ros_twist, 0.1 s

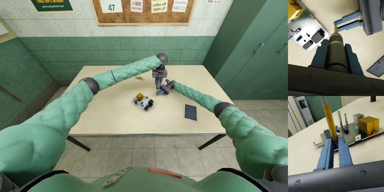R 777 -139 64, -57 82 -5, 82 57 1, 11. L 771 -131 203, 0 0 -100, 0 -100 0, 30. Base. Head -1 47. Camera 146 -4 733, 67 -1 -74, -1 -100 0

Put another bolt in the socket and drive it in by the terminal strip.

right_twist: {linear: {x: 0.004, y: -0.011, z: -0.002}, angular: {x: 0.00, y: 0.00, z: 0.00}}
right_gripper: {position: 0.014}
left_twist: {linear: {x: 0.000, y: 0.000, z: 0.000}, angular: {x: 0.00, y: 0.00, z: 0.00}}
left_gripper: {position: 0.000}
cmd_vel: {linear: {x: 0.000, y: 0.000}, angular: {z: 0.00}}
head: {pan: 0.00, tilt: 0.00}
